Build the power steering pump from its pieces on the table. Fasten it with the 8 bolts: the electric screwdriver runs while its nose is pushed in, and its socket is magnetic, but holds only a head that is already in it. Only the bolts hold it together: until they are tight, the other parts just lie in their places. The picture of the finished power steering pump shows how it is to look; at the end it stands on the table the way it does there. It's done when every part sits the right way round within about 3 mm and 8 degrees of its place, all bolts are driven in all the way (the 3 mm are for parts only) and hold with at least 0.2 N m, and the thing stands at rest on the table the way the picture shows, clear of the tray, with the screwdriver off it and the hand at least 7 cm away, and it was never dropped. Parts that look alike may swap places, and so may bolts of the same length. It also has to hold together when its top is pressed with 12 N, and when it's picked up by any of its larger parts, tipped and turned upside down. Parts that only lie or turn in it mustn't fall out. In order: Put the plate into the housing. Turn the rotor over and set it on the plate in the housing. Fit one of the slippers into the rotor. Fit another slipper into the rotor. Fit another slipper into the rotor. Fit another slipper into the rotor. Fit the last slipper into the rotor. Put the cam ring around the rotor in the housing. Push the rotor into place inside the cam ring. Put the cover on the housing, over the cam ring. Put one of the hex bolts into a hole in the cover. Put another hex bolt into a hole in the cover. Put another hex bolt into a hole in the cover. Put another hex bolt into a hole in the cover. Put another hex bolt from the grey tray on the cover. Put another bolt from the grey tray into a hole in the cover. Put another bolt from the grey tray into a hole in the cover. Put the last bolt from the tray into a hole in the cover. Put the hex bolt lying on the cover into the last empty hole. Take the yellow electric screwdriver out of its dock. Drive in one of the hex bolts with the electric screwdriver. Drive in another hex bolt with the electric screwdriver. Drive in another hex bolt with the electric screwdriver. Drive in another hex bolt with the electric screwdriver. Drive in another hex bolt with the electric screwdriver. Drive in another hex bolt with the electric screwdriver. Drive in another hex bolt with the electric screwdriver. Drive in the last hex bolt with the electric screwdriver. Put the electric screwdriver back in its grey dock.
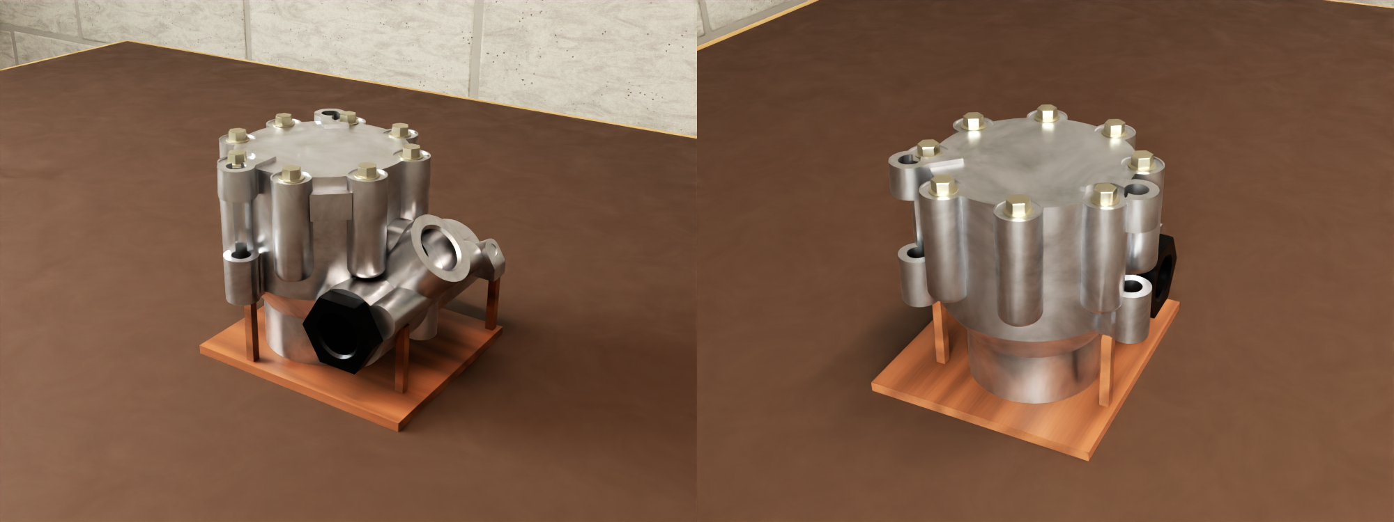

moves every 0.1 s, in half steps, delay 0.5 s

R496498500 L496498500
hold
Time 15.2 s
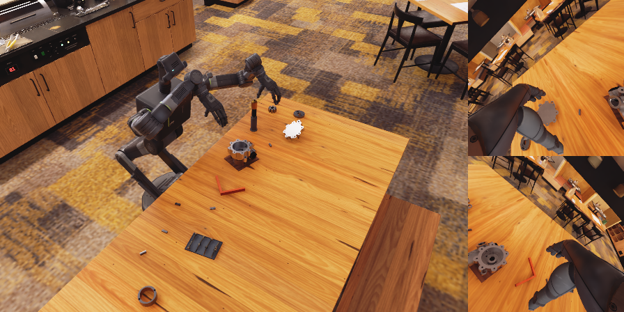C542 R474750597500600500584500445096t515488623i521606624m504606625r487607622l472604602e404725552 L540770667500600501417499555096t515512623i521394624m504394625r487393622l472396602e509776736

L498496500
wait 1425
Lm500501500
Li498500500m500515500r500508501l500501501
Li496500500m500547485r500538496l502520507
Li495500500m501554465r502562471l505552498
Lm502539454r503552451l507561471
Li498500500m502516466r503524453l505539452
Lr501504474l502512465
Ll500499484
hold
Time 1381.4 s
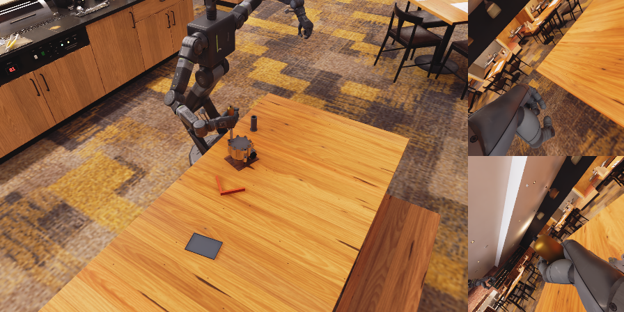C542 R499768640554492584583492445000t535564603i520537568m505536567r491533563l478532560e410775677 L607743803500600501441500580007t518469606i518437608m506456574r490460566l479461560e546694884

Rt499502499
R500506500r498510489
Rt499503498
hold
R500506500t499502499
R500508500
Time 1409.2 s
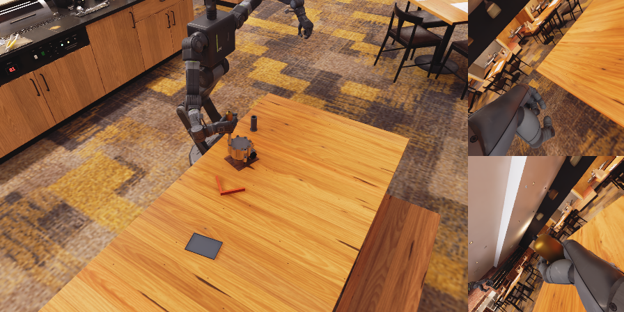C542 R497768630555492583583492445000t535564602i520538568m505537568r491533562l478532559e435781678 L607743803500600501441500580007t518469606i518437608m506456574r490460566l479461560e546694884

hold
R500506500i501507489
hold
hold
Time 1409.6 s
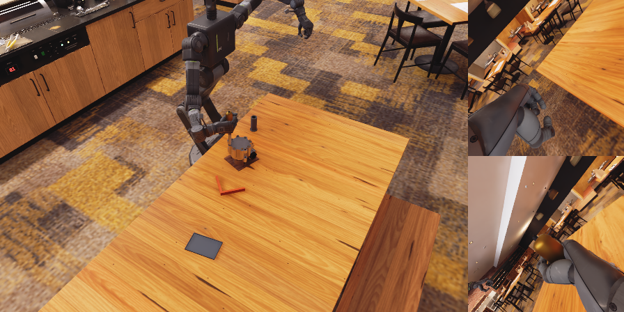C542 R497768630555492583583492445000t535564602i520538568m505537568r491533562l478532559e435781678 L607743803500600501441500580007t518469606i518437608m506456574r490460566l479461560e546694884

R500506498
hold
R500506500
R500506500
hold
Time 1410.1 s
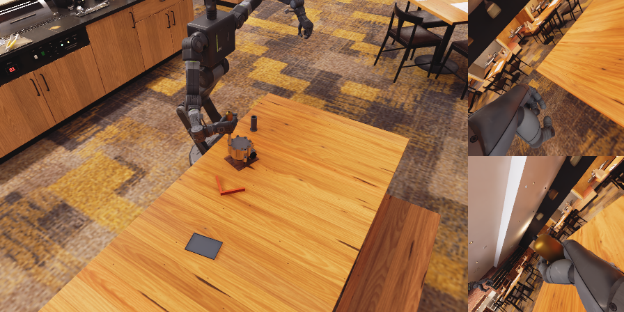C542 R497768630555492583583492445000t535564602i520537568m505537568r490533563l478532559e435781678 L607743803500600501441500580007t518469606i518437608m506456574r490460566l479461560e546694884

R502506500
Rl500509488
R500506500
R500506500
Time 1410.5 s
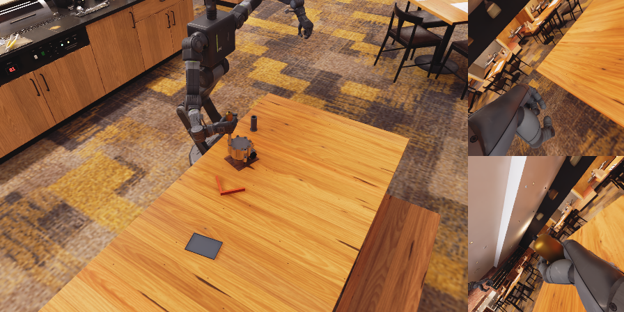C542 R497769630555492583583492445000t535564602i520537568m505537568r490533563l478532559e435781678 L607743803500600501441500580007t518469606i518437608m506456574r490460566l479461560e546694884

Ri501507490
R500506500l499509488
hold
R500506500
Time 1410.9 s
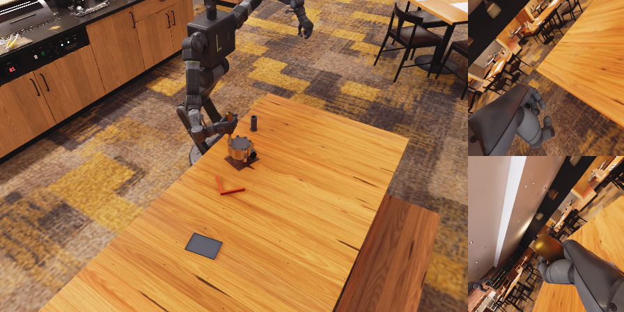C542 R497769630555492583583492445000t535564602i520537568m505537568r490533563l479532559e435781678 L607743803500600501441500580007t518469606i518437608m506456574r490460566l479461560e546694884

hold
R500506500r499510491
hold
R502506500
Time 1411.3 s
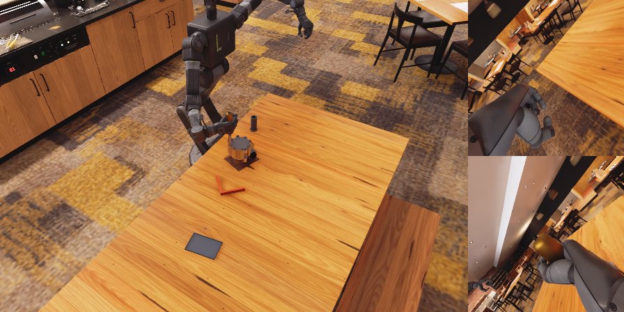C542 R497769630555492583583492445000t535564602i520537568m505537568r490533563l478532559e435781678 L607743803500600501441500580007t518469606i518437608m506456574r490460566l479461560e546694884

hold
R500506500
R500506500
R500506498r499511492
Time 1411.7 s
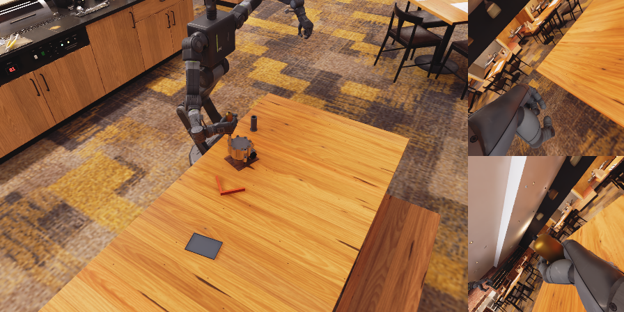C542 R497770630555492583583491445000t535564602i520537568m505537568r491533562l478532559e435781678 L607743803500600501441500580007t518469606i518437608m506456574r490460566l479461560e546694884

hold
Rm500509490
hold
hold
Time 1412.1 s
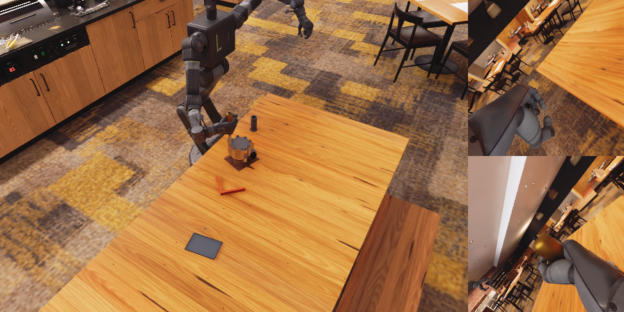C542 R497770630554492584583492445000t535564602i520538568m506537567r491533562l479532559e435781678 L607743803500600501441500580007t518469606i518437608m506456574r490460566l479461560e546694884

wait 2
Rr498511492e510504504
Ri500507489l500509489
hold
R500502500
R500498500500500500500
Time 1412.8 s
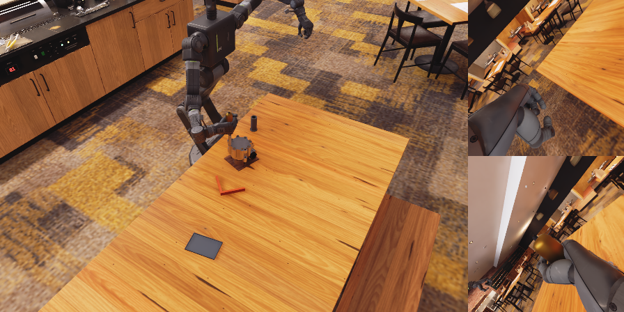C542 R497770630555492583583492445000t535564602i520538568m506537568r491533562l479532559e435781678 L607743803500600501441500580007t518469606i518437608m506456574r490460566l479461560e546694884

R500492500
R500488498m499509490
R498480498500500500500l499509489
R498474498
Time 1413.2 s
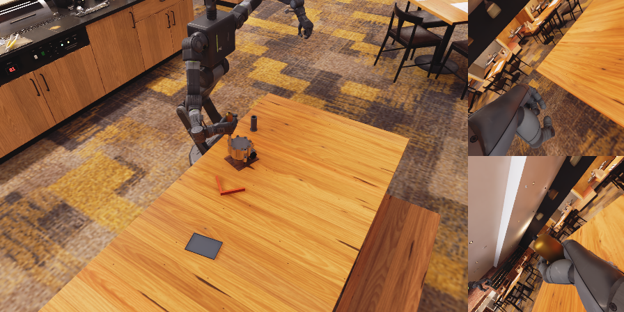C542 R497770630555492583583492445000t535564602i520538568m506537568r491533563l479532559e436782678 L607743803500600501441500580007t518469606i518437608m506456574r490460566l479461560e546694884

R498472502
R500476502
R514482505m500508489
R534490508
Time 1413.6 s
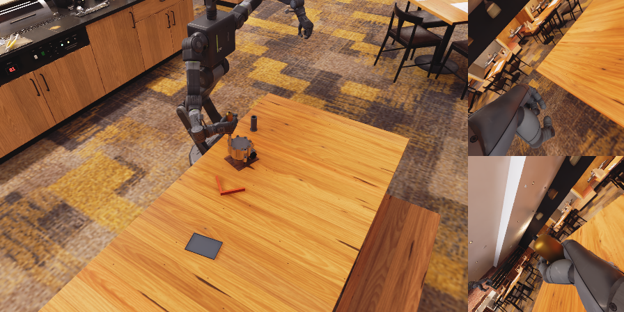C542 R497768630555492583583492445000t535564602i520538568m505537568r490533563l478532560e436782678 L607743803500600501441499580007t518469606i518437608m506456574r490460566l479461560e546694884

R557496515
R573496515
R579496520l500509488
R577496520
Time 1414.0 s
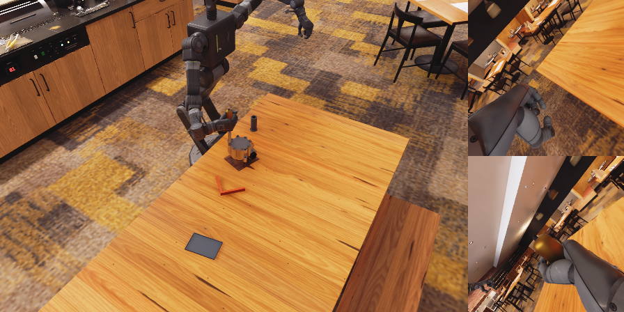C542 R498764630555492583583492445000t535564602i520538568m505537568r490533563l478532560e436781678 L607743803500600501441500580007t518469606i518437608m506456574r490460566l479461560e546694884

R569498517
R561500513i501507489
R542506510
R524514505
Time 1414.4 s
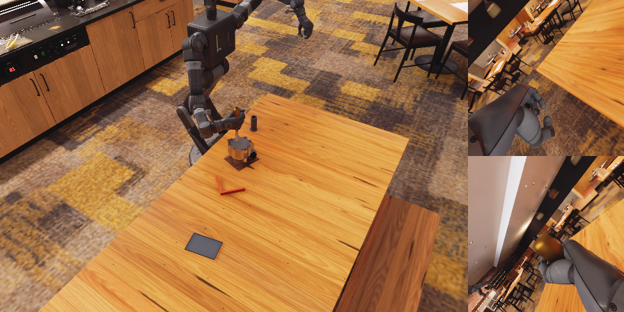C542 R511764633554492584583492445000t535564602i520538568m505537568r490533563l478532560e443782679 L607743803500600501441500580007t518469606i518437608m506456574r490460566l479461560e546694884

R508516502
R500512500r499511492l499509488
R498506500500500500500
R498506500
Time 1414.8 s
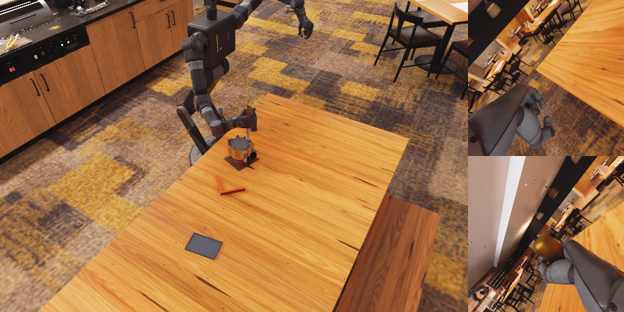C542 R523764636554492584583492445000t535564602i520538568m505537568r490533563l478532560e450782680 L607743803500600501441499580007t518469606i518437608m506456574r490460566l479461560e546694884

R498508500502500500500
R498508500
R498510500504500500500r499510491
R500512500
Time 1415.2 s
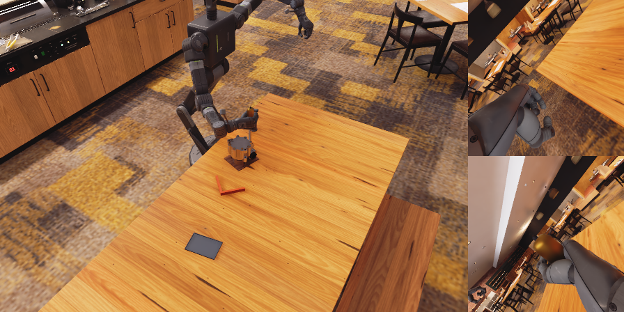C542 R524767636555492583583492445000t535564602i520538568m505537568r491533563l478532560e450782680 L607743803500600501441500580007t518469606i518437608m506456574r490460566l479461560e546694884

R500512500504500498500
R500512500
hold
R498506498l500509488
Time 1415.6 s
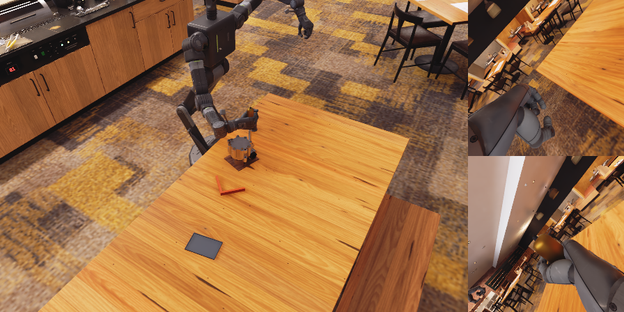C542 R524767636555493583583491445000t535564602i520538568m506537568r491533563l478532560e450782680 L607743803500600501441500580007t518469606i518437608m506456574r490460566l479461560e546694884

hold
hold
hold
hold
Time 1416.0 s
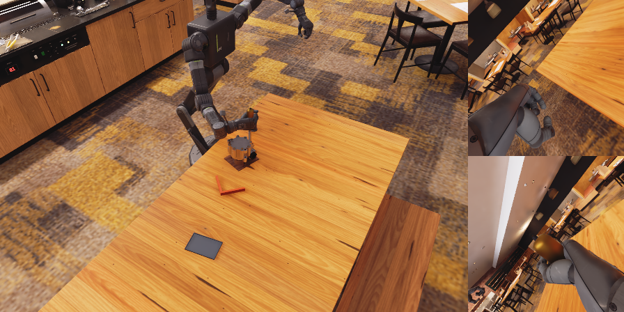C542 R524768636555492583583492445000t535564602i520538568m506537568r491533562l478532559e450782681 L607743803500600501441500580007t518469606i518437608m506456574r490460566l479461560e546694884

Rl499509488
hold
hold
R500506500
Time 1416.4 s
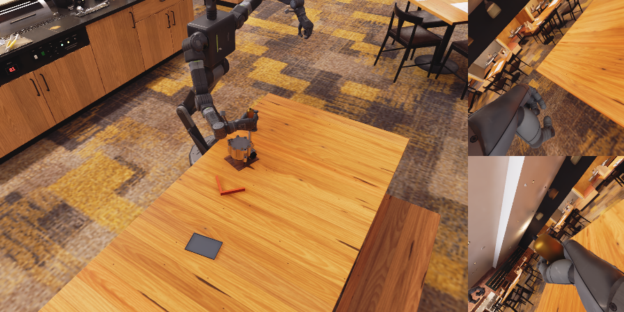C542 R524769636555492583583492445000t535564602i520538568m506537568r491533562l479532559e450782681 L607743803500600501441500580007t518469606i518437608m506456574r490460566l479461560e546694884

Rr498511492
R500508500
hold
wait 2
Rm499508489
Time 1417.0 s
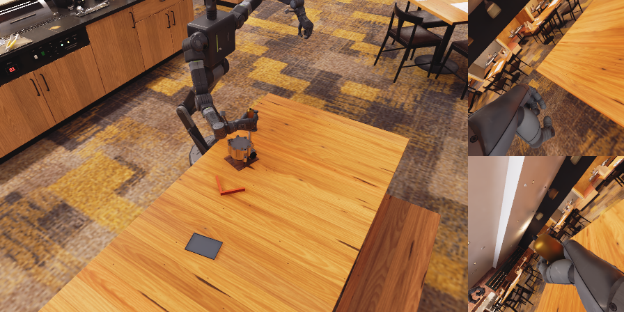C542 R524769636555492583583492445000t535564602i520538568m506537568r491533562l478532559e450782681 L607743803500600501441500580007t518469606i518437608m506456574r490460566l479461560e546694884

R498506498
R498508500
hold
hold
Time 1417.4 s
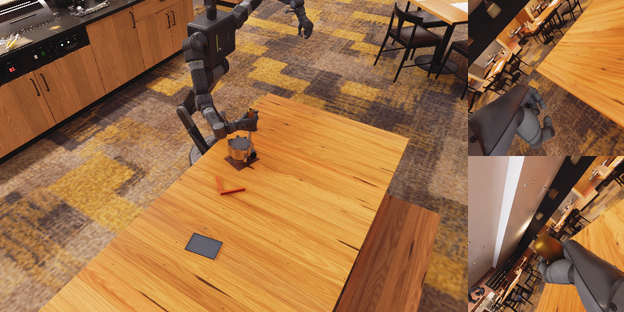C542 R524769636555492583583492445000t535564602i520538568m506537568r491533563l478532559e450782681 L607743803500600501441500580007t518469606i518437608m506456574r490460566l479461560e546694884

hold
R500506498
hold
hold
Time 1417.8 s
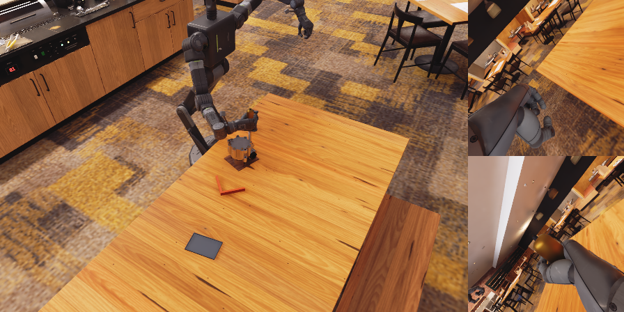C542 R524769636555492583583492445000t535564602i520538568m505537568r491533563l478532559e450782681 L607743803500600501441500580007t518469606i518437608m506456574r490460566l479461560e546694884

R498506500
R498508500
hold
hold
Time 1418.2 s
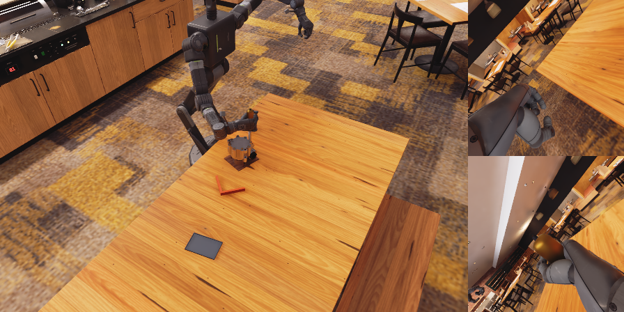C542 R524770636555492583583492445000t535564602i520538568m505537568r491533563l478532559e450782681 L607743803500600501441500580007t518469606i518437608m506456574r490460566l479461560e546694884

hold
R500506498
hold
R500508498r499511492
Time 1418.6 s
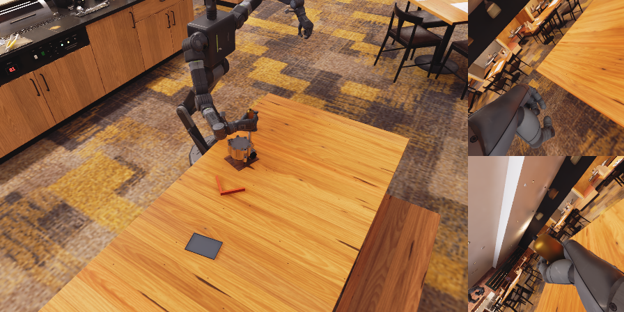C542 R524770636555492583583492445000t535564602i520538568m505537567r491533562l478532559e450782681 L607743803500600501441500580007t518469606i518437608m506456574r490460566l479461560e546694884

Rm500509490
hold
hold
hold
hold
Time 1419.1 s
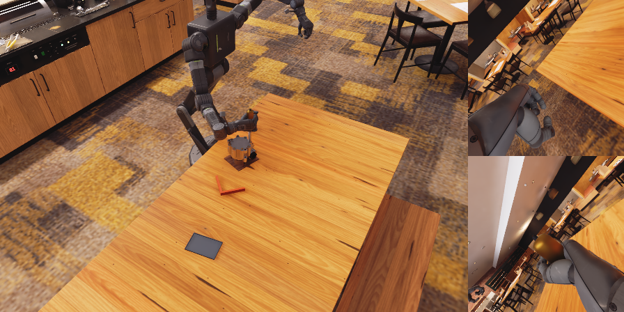C542 R524770636555492583583492445000t535564602i520538568m506537568r491533562l478532559e450782681 L607743803500600501441500580007t518469606i518437608m506456574r490460566l479461560e546694884

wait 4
R498504500
R498500500502500500500
R498494500500500500500l500509489
R498490498
R498486498502498500500
R498478498
R498472500
R498474502
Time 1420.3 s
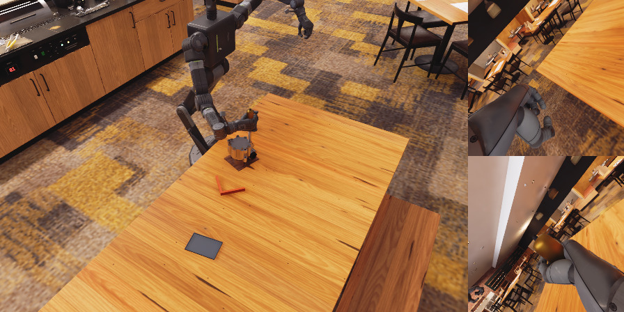C542 R524769636555493583583492445000t535564602i520538568m506537568r491533563l478532559e450782681 L607743803500600501441500580007t518469606i518437608m506456574r490460566l479461560e546694884

R496478496
R485484477
R472492457
R461494442
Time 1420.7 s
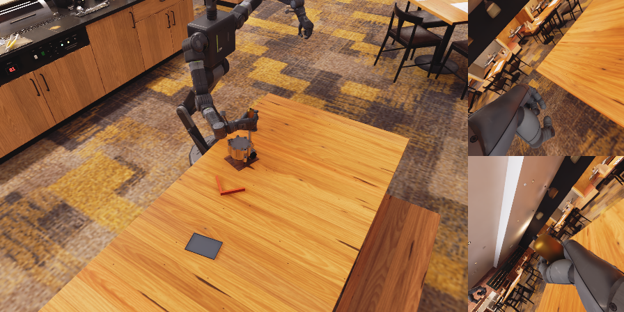C542 R524767635554492584583492445000t535564602i520538568m506537568r491533563l479532559e450782680 L607743803500600501441499580007t518469606i518437608m506456574r490460566l479461560e546694884

R457494438
R461494442
R468498454
R481508475
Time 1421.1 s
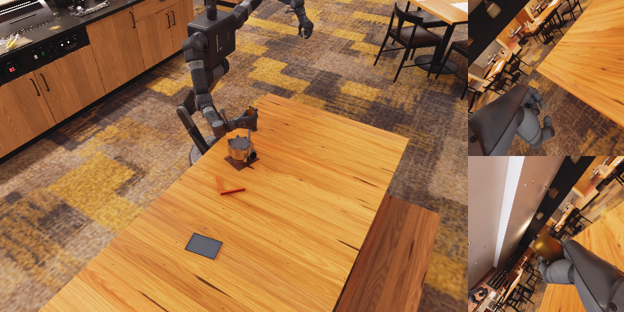C542 R522764632554492584583492445000t535564602i520538568m506537568r491533563l478532559e450779677 L607743803500600501441500580007t518469606i518437608m506456574r490460566l479461560e546694884

R490516492l499509488
R498514502
R498506502
R498504500
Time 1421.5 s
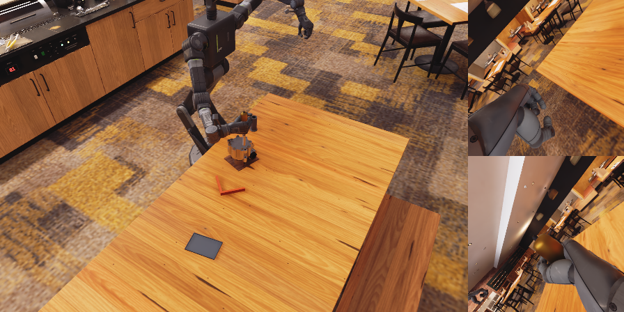C542 R514764620554491584583492445000t535564602i520538568m506537568r491533563l478532559e448770668 L607743803500600501441500580007t518469606i518437608m506456574r490460566l479461560e546694884

R498504500
R498502502500500500500
R498502502
R500504502500500500500
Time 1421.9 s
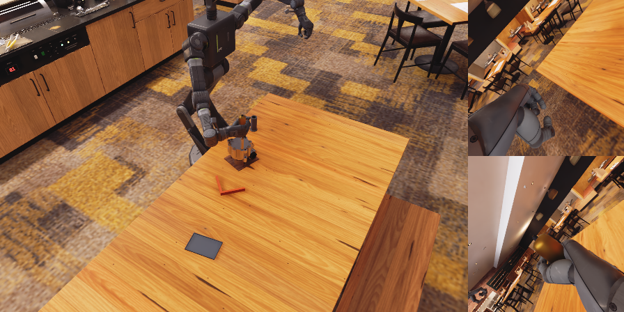C542 R513767619554492584583492445000t535564602i520538568m506537568r491533563l478532559e448768666 L607743803500600501441500580007t518469606i518437608m506456574r490460566l479461560e546694884

R500504502500500500500
R500506502
hold
Rl500509488
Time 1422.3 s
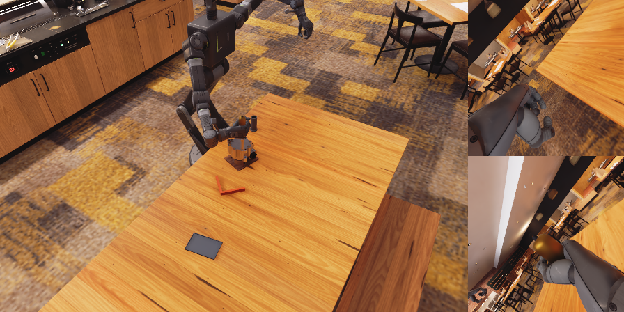C542 R513768619554491584583492445000t535564602i520538568m506537568r491533563l478532559e448767666 L607743803500600501441499580007t518469606i518437608m506456574r490460566l479461560e546694884

R500506502
Rr498510491
Rm499508489
R500504500
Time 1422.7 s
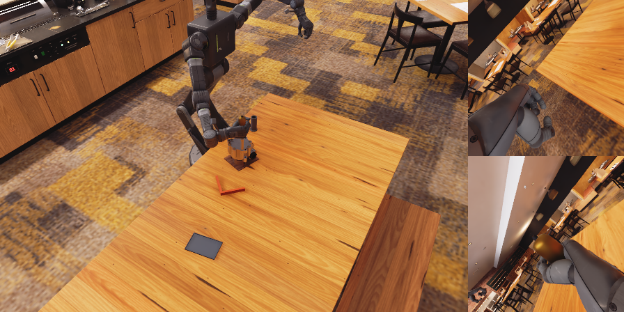C542 R513768619554492584583492445000t535564602i520538568m506537568r491533563l478532559e448767666 L607743803500600501441500580007t518469606i518437608m506456574r490460566l479461560e546694884

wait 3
Rr499511492
R498506500
R498508500
hold
hold
R500506500
hold
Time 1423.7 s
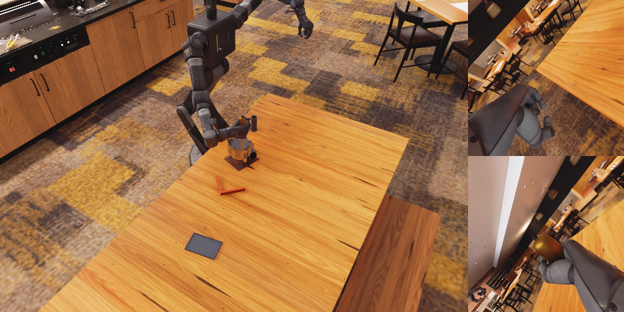C542 R514768619554492584583492445000t535564602i520538568m505537567r491533562l478532559e448767666 L607743803500600501441500580007t518469606i518437608m506456574r490460566l479461560e546694884

R500508500
Rm500509490
hold
hold
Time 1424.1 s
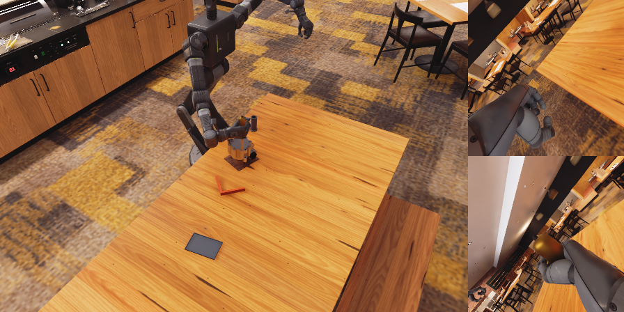C542 R513768619554492584583492445000t535564602i520538568m505537567r491533562l479532559e448767666 L607743803500600501441500580007t518469606i518437608m506456574r490460566l479461560e546694884

hold
R500506500
hold
R500508500
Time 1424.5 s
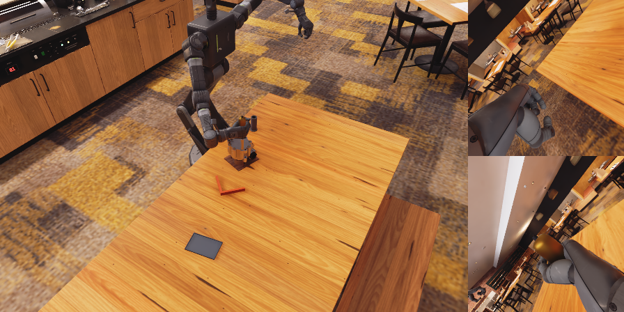C542 R513769619554492584583492445000t535564602i520538568m505537567r491533562l479532559e448767666 L607743803500600501441500580007t518469606i518437608m506456574r490460566l479461560e546694884

hold
Rl499509489
hold
hold
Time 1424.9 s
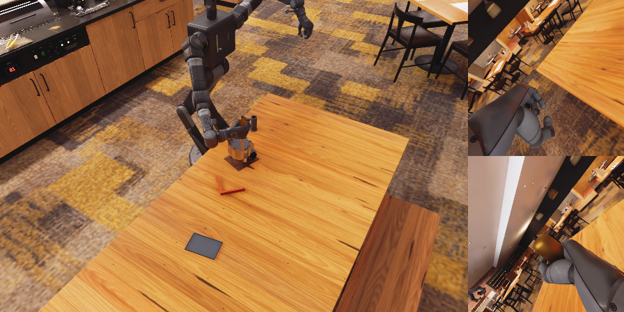C542 R513769619554492584583492445000t535564602i520538568m506537568r491533562l479532559e448767666 L607743803500600501441500580007t518469606i518437608m506456574r490460566l479461560e546694884

R498506500
hold
R500508500
hold
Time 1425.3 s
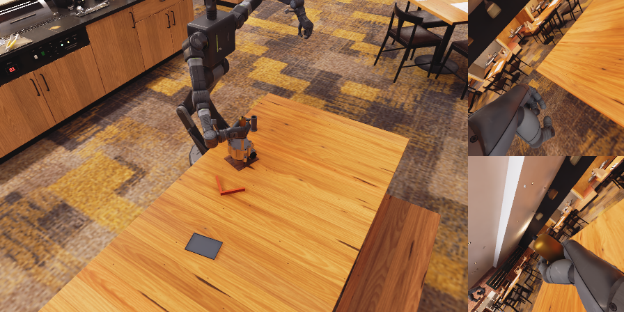C542 R514769619554492584583492445000t535564602i520538568m506537568r491533562l478532559e449767666 L607743803500600501441500580007t518469606i518437608m506456574r490460566l479461560e546694884

hold
hold
hold
R500506500
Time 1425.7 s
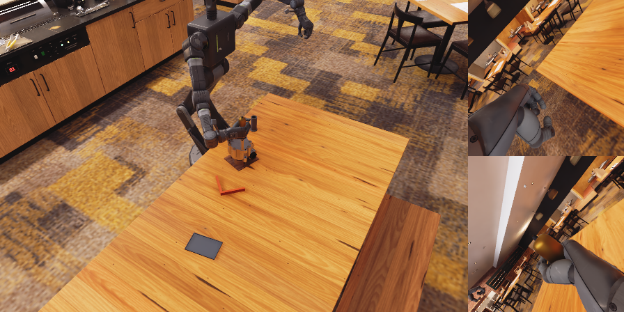C542 R513770619554492584583492445000t535564602i520538568m506537568r491533562l478532559e449767665 L607743803500600501441500580007t518469606i518437608m506456574r490460566l479461560e546694884

hold
Rl500509488
hold
hold
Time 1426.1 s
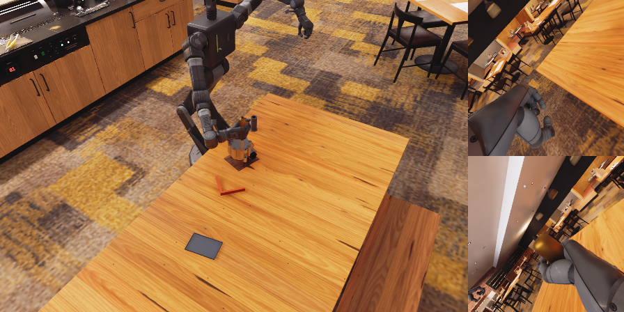C542 R513770620554492584583492445000t535564602i520538568m506537567r491533562l478532559e449766665 L607743803500600501441500580007t518469606i518437608m506456574r490460566l479461560e546694884

Re520502505
hold
R500500500502500500500m499508489
R500494502500500502500
R498488502
